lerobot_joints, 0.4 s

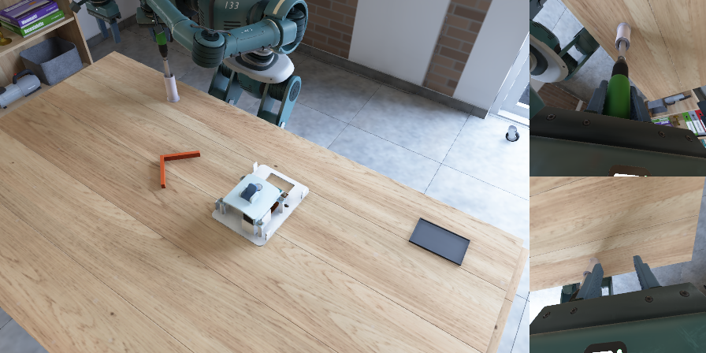R joints 140 74 -120 125 -68 98 49, 329 -310 266, 0 1 -100, 0 -100 -1, 53. L joints 98 -10 -77 96 -70 84 148, 226 -175 259, -26 -22 -94, 64 -77 0, 34. Torso joints 336. Base. Camera 1100 879 1027, -54 -38 -75, -58 82 0
{"right_j1.pos": 140.3, "right_j2.pos": 74.1, "right_j3.pos": -119.6, "right_j4.pos": 125.2, "right_j5.pos": -68.5, "right_j6.pos": 98.3, "right_j7.pos": 49.4, "right_grip.pos": 48, "left_j1.pos": 97.6, "left_j2.pos": -9.7, "left_j3.pos": -76.9, "left_j4.pos": 95.7, "left_j5.pos": -70.4, "left_j6.pos": 83.7, "left_j7.pos": 147.6, "left_grip.pos": 31, "t1.pos": 335.6, "forward.pos": 0.0, "left.pos": 0.0, "turn_left.pos": 0.0}

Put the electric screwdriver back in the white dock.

{"right_j1.pos": 140.3, "right_j2.pos": 74.1, "right_j3.pos": -119.6, "right_j4.pos": 125.2, "right_j5.pos": -68.5, "right_j6.pos": 98.3, "right_j7.pos": 49.5, "right_grip.pos": 48, "left_j1.pos": 97.0, "left_j2.pos": -9.4, "left_j3.pos": -77.6, "left_j4.pos": 96.2, "left_j5.pos": -70.9, "left_j6.pos": 83.1, "left_j7.pos": 147.6, "left_grip.pos": 0, "t1.pos": 335.7, "forward.pos": 0.0, "left.pos": 0.0, "turn_left.pos": 0.0}
